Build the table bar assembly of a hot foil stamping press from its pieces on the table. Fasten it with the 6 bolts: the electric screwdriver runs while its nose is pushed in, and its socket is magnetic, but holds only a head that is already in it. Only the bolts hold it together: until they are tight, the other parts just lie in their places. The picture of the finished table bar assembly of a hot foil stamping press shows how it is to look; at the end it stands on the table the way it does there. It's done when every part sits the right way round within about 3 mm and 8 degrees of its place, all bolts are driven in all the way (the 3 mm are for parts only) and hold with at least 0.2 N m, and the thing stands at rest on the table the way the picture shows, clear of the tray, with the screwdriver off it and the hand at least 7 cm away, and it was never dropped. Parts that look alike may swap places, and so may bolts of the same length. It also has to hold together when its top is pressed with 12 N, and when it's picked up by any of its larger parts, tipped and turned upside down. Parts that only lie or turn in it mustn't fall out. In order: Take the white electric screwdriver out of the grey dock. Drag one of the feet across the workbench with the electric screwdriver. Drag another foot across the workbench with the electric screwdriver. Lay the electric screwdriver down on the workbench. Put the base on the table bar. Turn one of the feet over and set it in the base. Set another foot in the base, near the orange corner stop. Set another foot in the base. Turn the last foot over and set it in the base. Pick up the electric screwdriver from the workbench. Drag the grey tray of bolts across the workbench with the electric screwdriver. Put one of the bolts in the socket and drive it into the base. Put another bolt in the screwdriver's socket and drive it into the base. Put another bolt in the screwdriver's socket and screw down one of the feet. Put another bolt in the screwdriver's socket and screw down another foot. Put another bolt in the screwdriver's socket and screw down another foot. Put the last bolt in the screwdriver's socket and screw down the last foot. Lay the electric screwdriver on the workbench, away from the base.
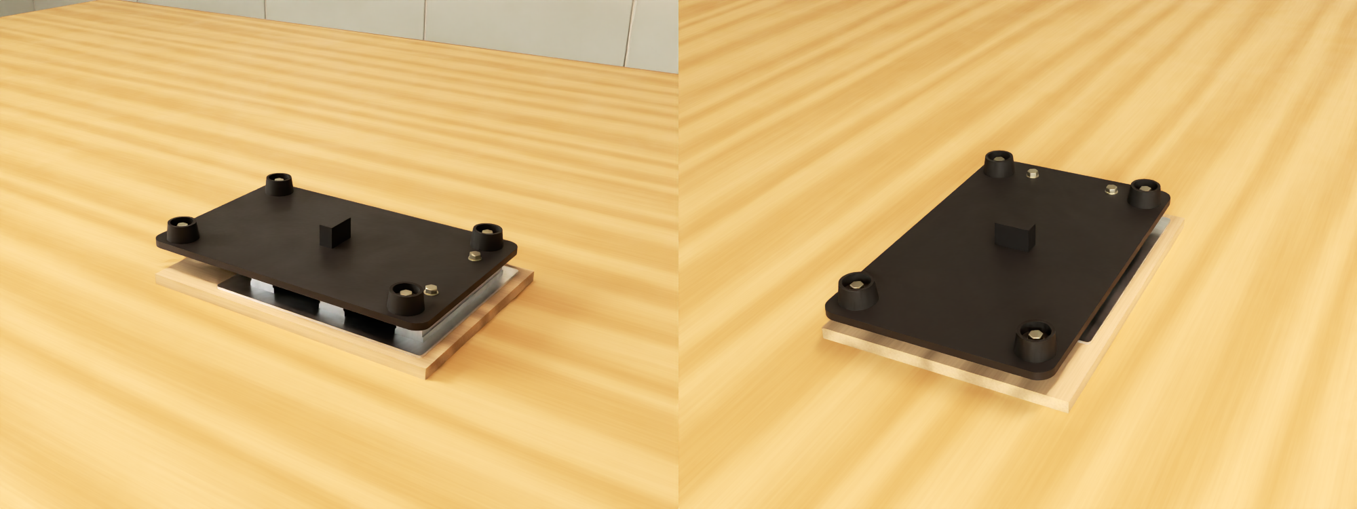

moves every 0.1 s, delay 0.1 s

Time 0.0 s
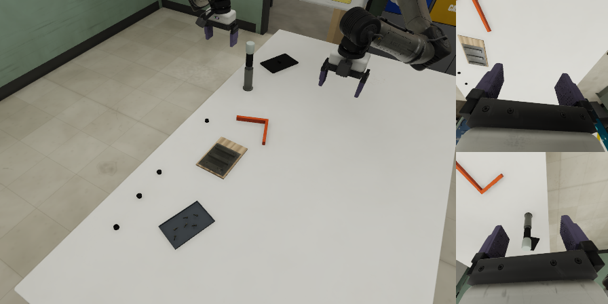C548 R498640520500600500415500552094e474626591 L584631434500600500585500448094e654617464

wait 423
B500497496
B500488484
B500474467
B500462450
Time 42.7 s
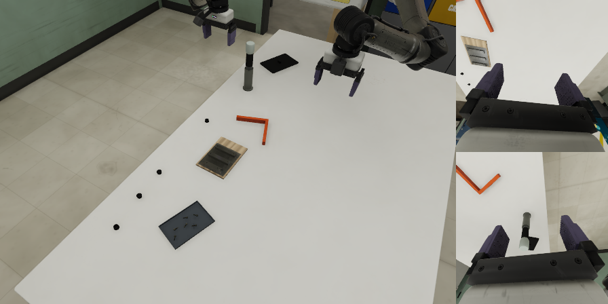C548 R491641527500600500417500556094e470626600 L573631438501600500583499444094e643617465

B502453439
B505449434
B507449434
B508454440
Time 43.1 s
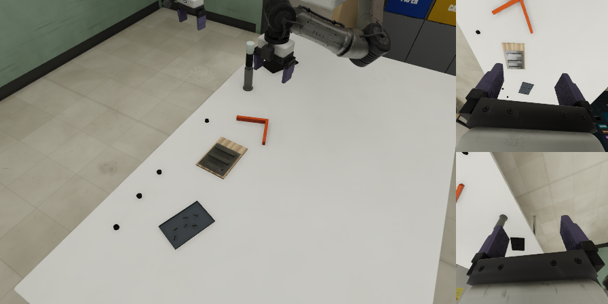C548 R461640563499600500429500571094e455626638 L525631459500600500571500429094e599617472

B508463450
B507475465
B504488483
hold
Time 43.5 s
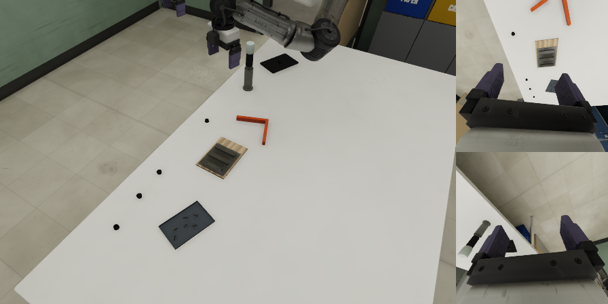C548 R446640585499600500437500578094e449626659 L498631475500600500563500422094e574617478

hold
hold
hold
hold
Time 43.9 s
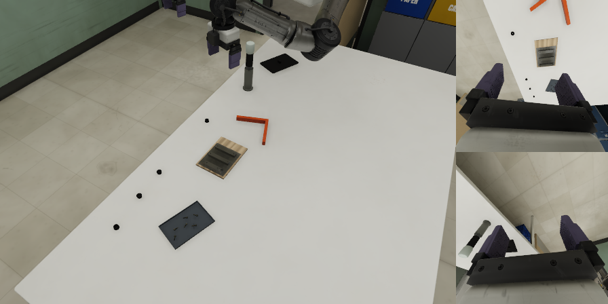C548 R447640584499600500437500578094e449626659 L499631474500600500563500422094e575617478

hold
hold
hold
hold
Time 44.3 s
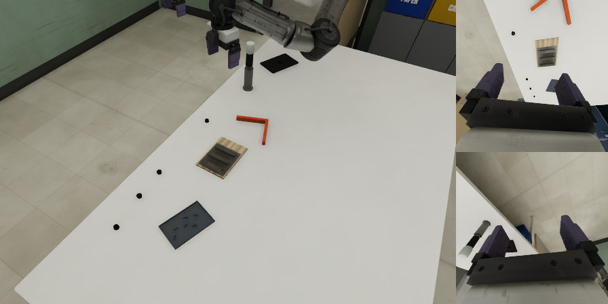C548 R447640584500600500437500578094e449626659 L499631474500600500563500422094e575617478

hold
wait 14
L500500501500501500496
L501500503499503500500
L503501507499506501482e507496496
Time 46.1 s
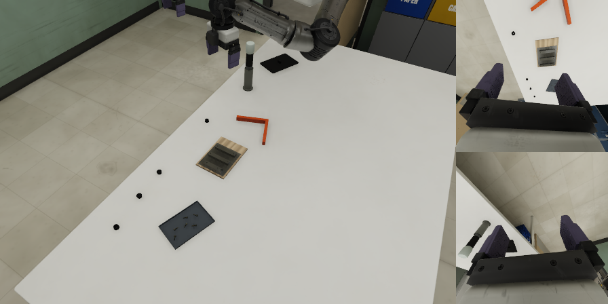C548 R447640584500600500437500578094e449626659 L499631474500600500562500421094e575617478

L505502513498512501500e513490492
L508503519497518501481e516485490
L511505526496524501500e519482490
L512506530496528502493e519478490
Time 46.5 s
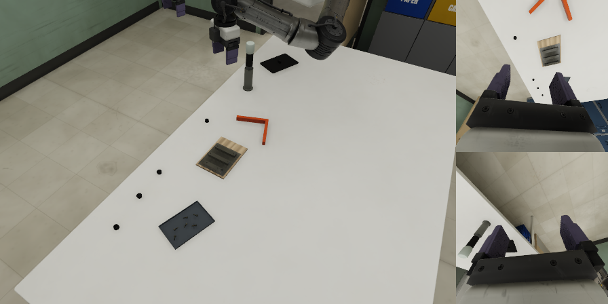C548 R447640584500600500437500578094e449626659 L502632481498600496544497410063e581611474

L512507532497530501500e516478491
L511507532497530500500
L511505532497530500500
L511504533497530500500
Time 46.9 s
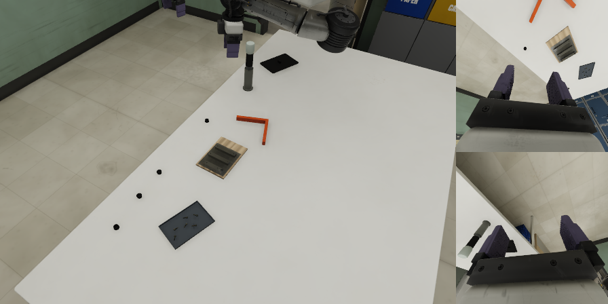C548 R447640584500600500437500578094e449627659 L508635496493599491496491400060e586606472

L513504533498530499500
L513504532498530498500e501499500
L514505533498530498500
L514505534499530498500
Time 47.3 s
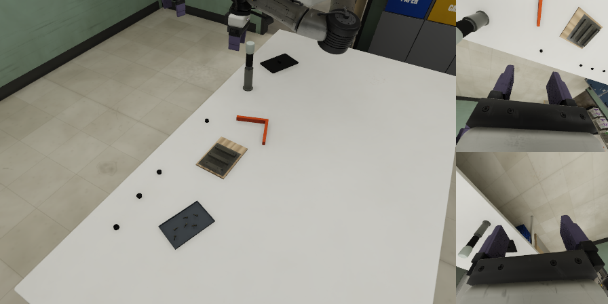C548 R447640584500600500437500578094e449626659 L513637509491599491458488410060e586606472

L514507535499530497500
L513506534499530497500
L512505533500530497500
L513503533501530496500
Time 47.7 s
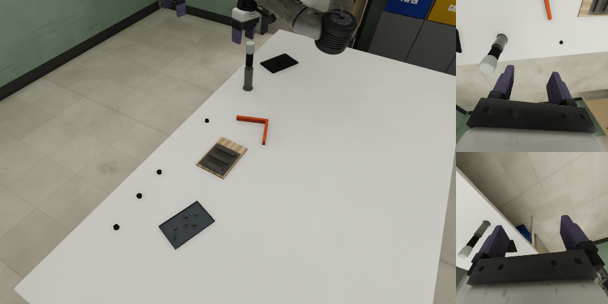C548 R447640584500600500437500578094e449626659 L519639524491599493422489438060e583608473

L512502533501530495500
L511503533501529495500
L511505532502529496500
L511509527502526496500
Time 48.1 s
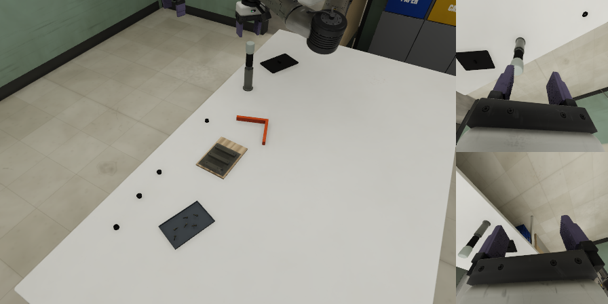C548 R447640584499600500437500578094e449626659 L524641538496600497403495477060e575610476

L507517515502519497500
L502522504501511498500
L501519499
L501512499
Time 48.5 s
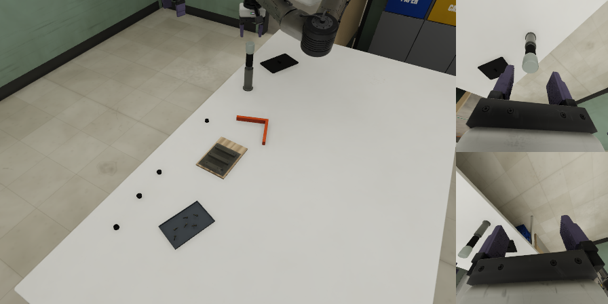C548 R447640584500600500437500578094e449626659 L527648543499600499400499502060e574614477

L501506500
L500502500500500500500
hold
hold
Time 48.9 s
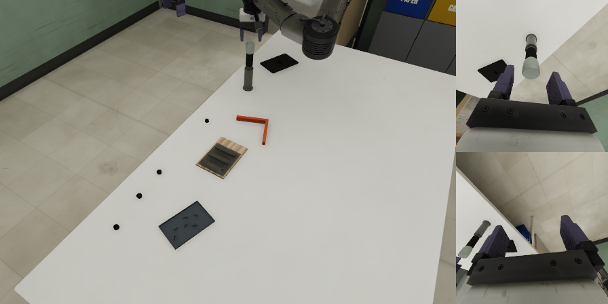C548 R447640584500600500437500578094e449626659 L527650543499600499400499502060e575615478

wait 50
L500502500500500500503
L500506501
L500511501500500500494
L501517501
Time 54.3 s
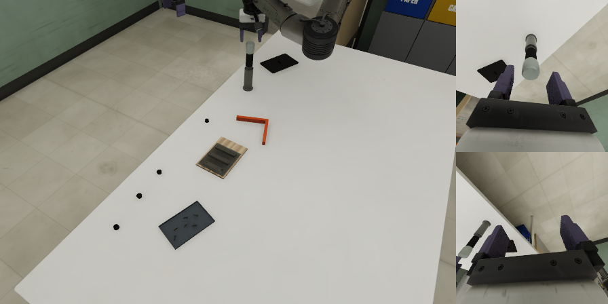C548 R447640584500600500437500578094e449626659 L527652543499600499400499502063e575617478

L501521500500500500488
L501522501
L500520501
L499515500500500500496
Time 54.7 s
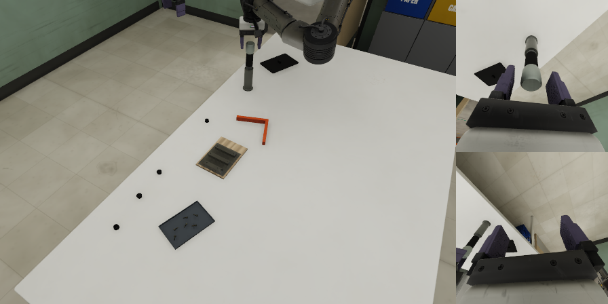C548 R447640584500600500437500578094e449626659 L527661544499600499400499502051e577622479

L499510500
hold
hold
L500500500500500500460
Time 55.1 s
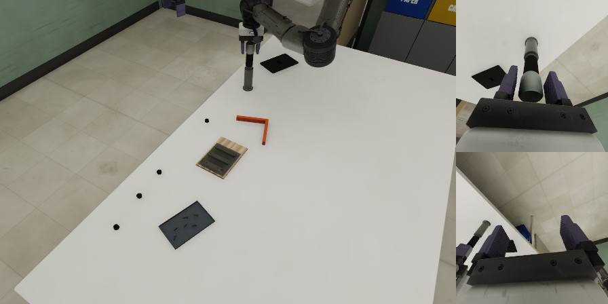C548 R447640584500600500437500578094e449626659 L527664544499600500400499502050e577623479

L500500500500500500460
L500500500500500500460
hold
hold
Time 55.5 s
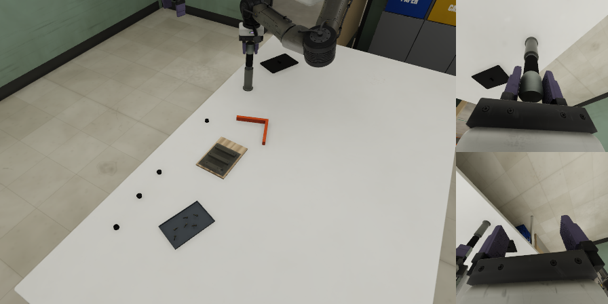C548 R447640584500600500437500578094e449626659 L527664544500600500400500502038e577623479

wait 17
L500499500
L500495500
L501489500
L500479500
L499470500
L499459500498499500500
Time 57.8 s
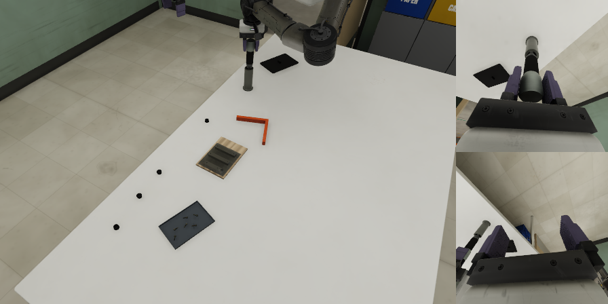C548 R447640584500600500437500578094e449626659 L527658544499600500400499502038e576619478

L500453500496498500500e484459496
L501450499494496500500e482438495
Re500501499 L502452494491494499500e486432498
L506463480488492499500e502439497
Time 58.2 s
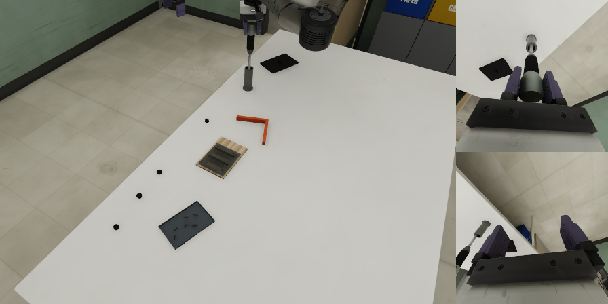C548 R447641584500600500437500578094e449627659 L528639544500600494400500498037e570597477

L509477464486492499500e518453493
L514491455488493499500e531466490
L516494452489493498500
L517496451489493498500e538479491
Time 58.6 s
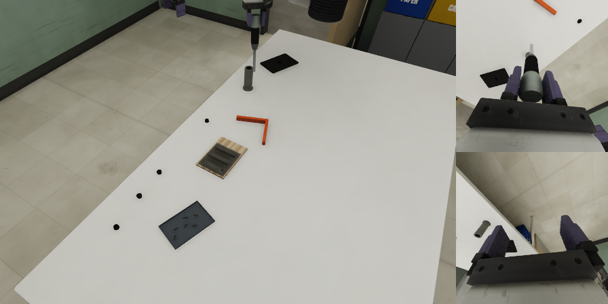C548 R447640584500600500437500578094e449626659 L532631528503597475401500487038e581581473

L519497451489493498500e538480494
L520497451489493498500e538485495
L519498450489493497500e535486497
L517500450489493497500e532491498
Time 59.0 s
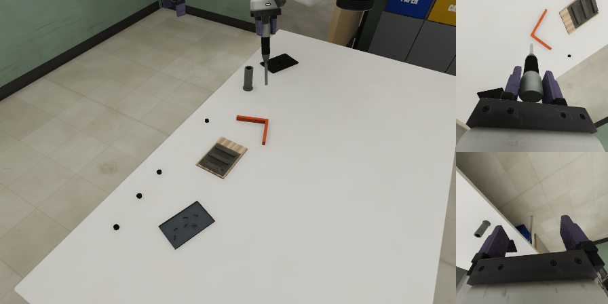C548 R447640584499600500437500578094e449627659 L540630507509592461403500477038e597575470

L516498451489493497500
L516498451489493496500
L516497450489494496500
L516497450489494496500e524501499
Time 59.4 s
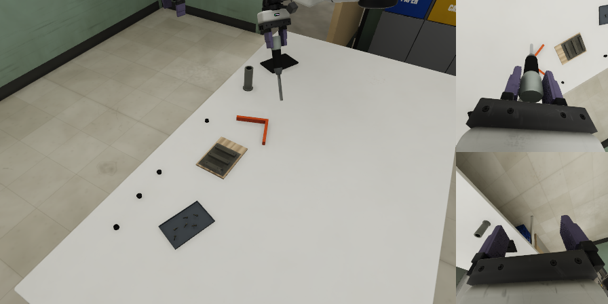C548 R447640584499600500437500578094e449627659 L547630486518584448406500467038e609575469

L518498451489493496500
L519498451490493495500
L520498451490493495500
L519498451489493495500e515502501
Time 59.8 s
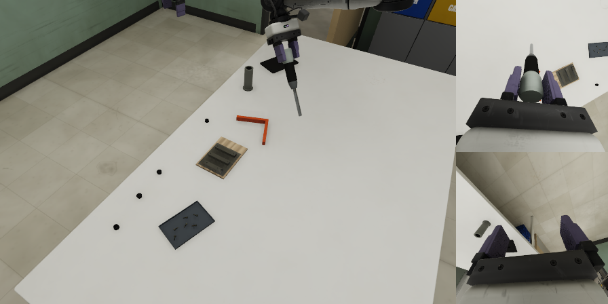C548 R447640584500600500437500578094e449626659 L554629465529574439409501458038e618577469

L518499452489493495500
L516498453490494494500
L517498453490494494500
L517498452490493494500
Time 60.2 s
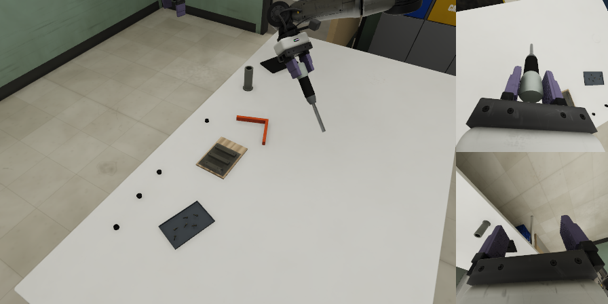C548 R447640584499600500437500578094e449627659 L562629444540562433414500449038e622578469

L518498451490493493500
L518496452490494493500
L518496453491494493500
L518496453491494493500
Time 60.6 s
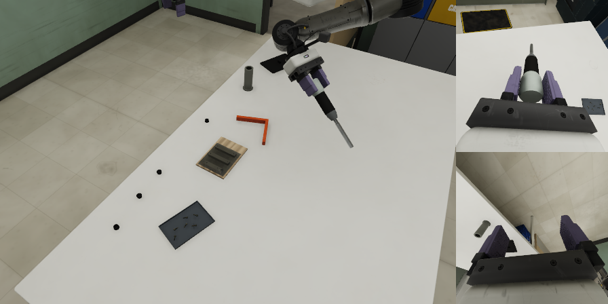C548 R447640584499600500437500578094e449627659 L570628424552548430420500440038e621580469

L517497452491494492500
L518496452491493492500
L518496453491494492500
L516496459492495493500
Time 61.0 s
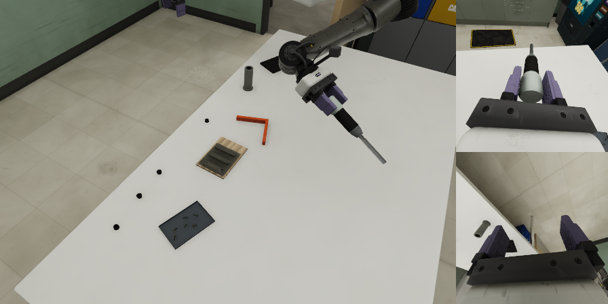C548 R447640584499600500437500578094e449627659 L578627403564534431427501432038e616582468

L513498467493496494500
L508499478495497496500
L504499487497498497500
L501498493
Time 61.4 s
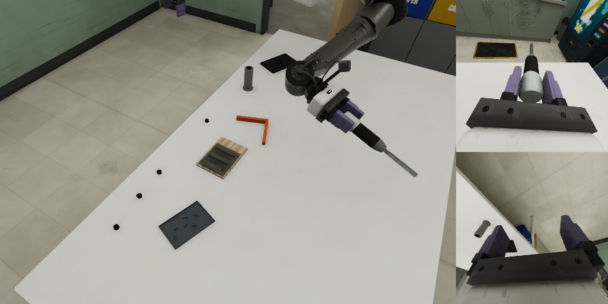C548 R447640584499600500437500578094e449627659 L583627391570524433431500428038e610585468

L500499497
hold
hold
hold
hold
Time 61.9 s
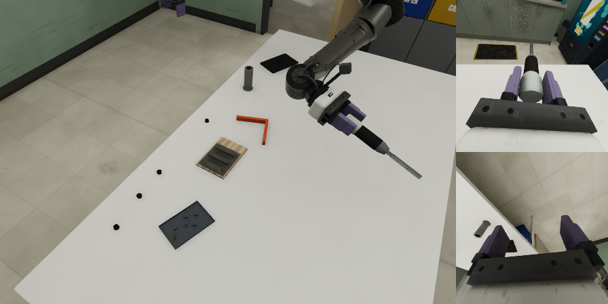C548 R447640584500600500437500578094e449627659 L583627390571523433431500428038e610585468

B501499498
B503493489
B505484476
B509474461
B514465449
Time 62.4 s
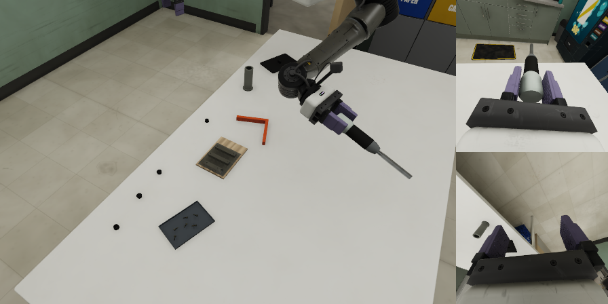C548 R443641592500600500441500581094e447627671 L569626392567522430428500431038e595586470

B518458439
B522455431
B526453427
B528454426
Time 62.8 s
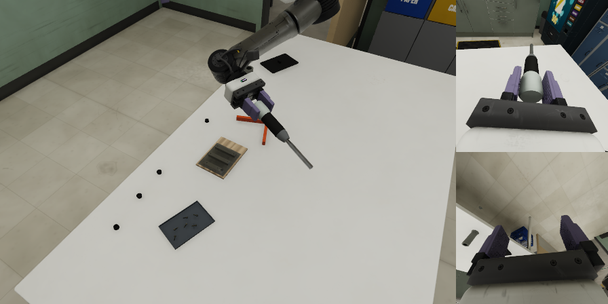C548 R423640629499600500457500590094e442627706 L509627409553523418416500446038e547586480

B530457428
B530462433
B527468441
B524475451
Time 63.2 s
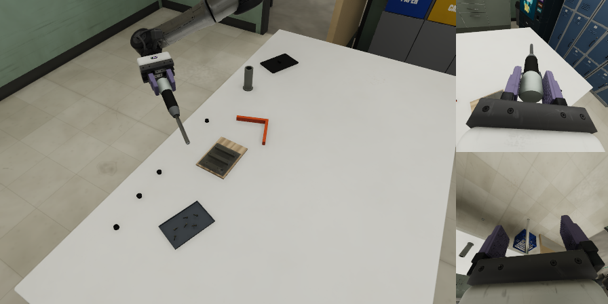C548 R407640669499600500477500597094e442627739 L446627436535523409407500464038e499586496

B519483463
B512489477
hold
hold
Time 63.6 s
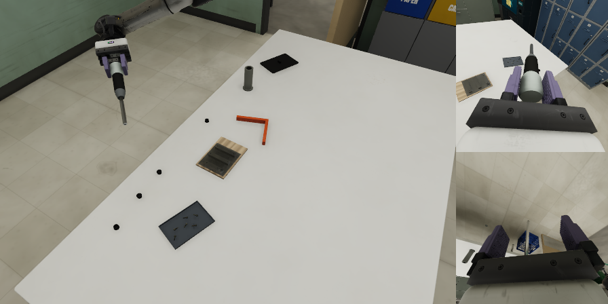C548 R402640688499600500487500599094e444627750 L418627452526523406404500474038e482585504

hold
hold
hold
L499499501499500500500
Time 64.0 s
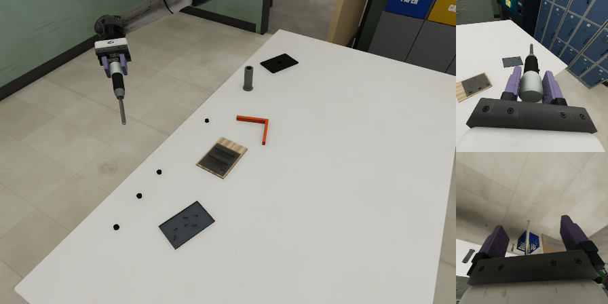C548 R403640686500600500486500599094e444627749 L420627450526523406404500473038e483585503

hold
hold
hold
hold
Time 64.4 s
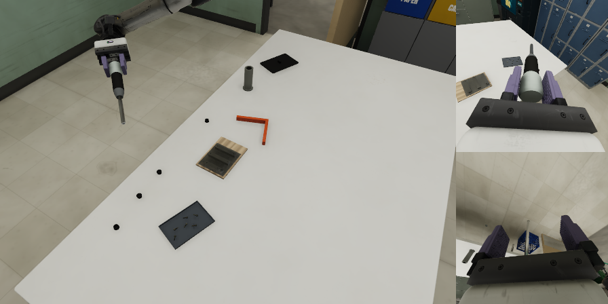C548 R403640686500600500486500599094e444627750 L420627450526522406404500473038e483586503

hold
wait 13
R500499500 L499499499
R500494500 L498497495
R500490499e497490502 L495495490e497506501
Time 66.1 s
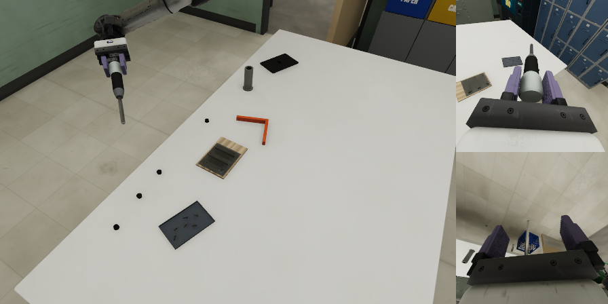C548 R403639687500600500486500599094e443626750 L419627450526522406404500474038e482586503

R500488499 L492492482
R500489500e497489502 L489490475499499500500
R500494499 L487489472
L486490474
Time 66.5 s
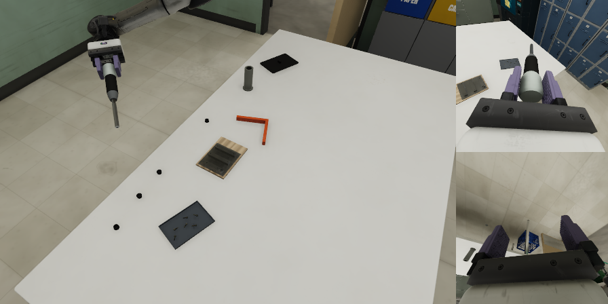C548 R403635686499600500486500599094e442622750 L416624442527522406404500472038e477589507

L490493482
L495496490
hold
L500498498
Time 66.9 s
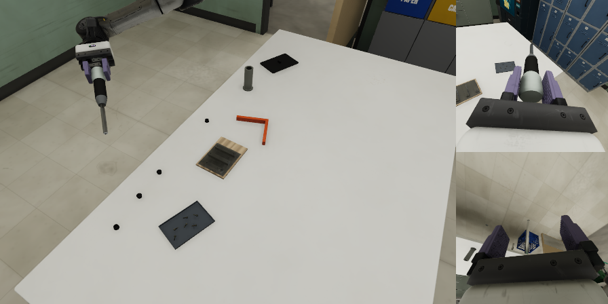C548 R403635686500600500486500599094e442622750 L412622435527522406404500473038e472591510

hold
hold
L499499500
hold
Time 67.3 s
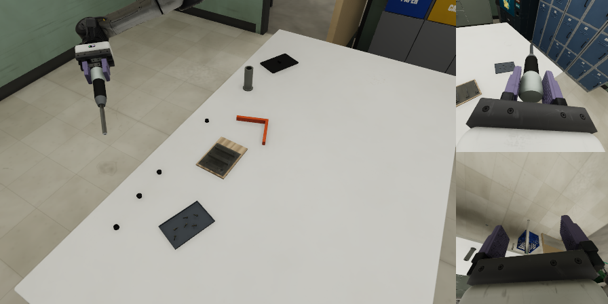C548 R403635686500600500486500599094e442622750 L412621435527522406404500473038e472591510

R500502500 L499501500
R500505500 L500504500
R500510500e499510500 L500510500e500511500
R500516500e499517500 L500515500e500518500
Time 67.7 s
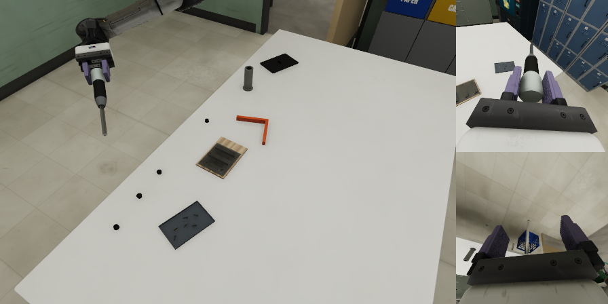C548 R403638686500600500486500599094e442624750 L412624435527522406404500473038e472593511

R500520500e498522500 L501519499e500522500
R500523500e499524500 L500521499e500524500
R499527499e499528500 L500526500e500528500
R500531499e499531500 L500530500e500531500
